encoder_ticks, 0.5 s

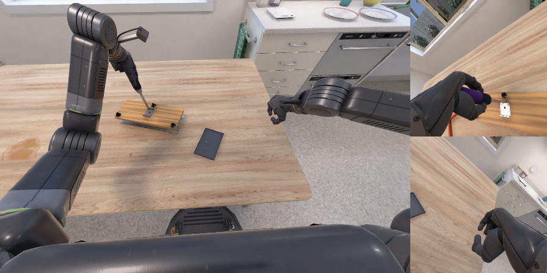R joints 110 73 -112 128 55 -62 65, 441 -286 143, 0 0 -100, 100 0 0, 2, tips 18 34 107, 18 60 108, 7 43 74, -10 40 66, -21 39 60. L joints 64 21 -24 89 21 -109 31, 600 244 223, -7 2 -100, -97 -25 6, 23, tips 16 -27 124, 24 -65 125, 7 -66 124, -10 -42 57, -22 -42 51. Torso joints 246. Base. Head -3 53. Camera 107 -5 561, 53 -4 -84, -6 -100 0
3296,2881,771,3506,2675,1345,2788,2,18,34,107,18,60,108,7,43,74,-10,40,66,-21,39,60,2775,2291,1778,3064,2284,811,2398,23,16,-27,124,24,-65,125,7,-66,124,-10,-42,57,-22,-42,51,246,0,0,2048,2010,2649

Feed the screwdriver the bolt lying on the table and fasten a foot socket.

3296,2881,771,3506,2675,1345,2788,3,18,34,106,18,61,108,7,43,73,-10,40,66,-21,39,60,2776,2291,1778,3064,2284,810,2398,8,19,-50,116,22,-54,122,6,-57,121,-10,-42,56,-22,-42,51,247,0,0,2048,2009,2649
